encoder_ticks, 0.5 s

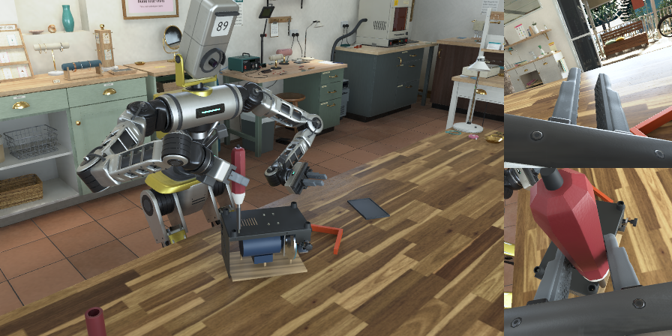R joints 68 53 -45 83 -59 87 -57, 493 -201 1083, 2 83 -56, 100 -2 0, 34. L joints 36 60 -98 124 -71 -93 -99, 401 245 920, 97 12 22, 22 -81 -53, 17. Torso joints 392. Base. Camera 1279 -859 1531, -69 62 -38, 67 75 0
2825,2646,1532,2992,1381,3034,1395,34,2454,2727,937,3461,1244,992,920,17,392,0,0,2048

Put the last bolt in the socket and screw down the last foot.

2825,2687,1513,3049,1411,3005,1408,24,2456,2731,938,3468,1246,993,916,17,389,0,0,2048
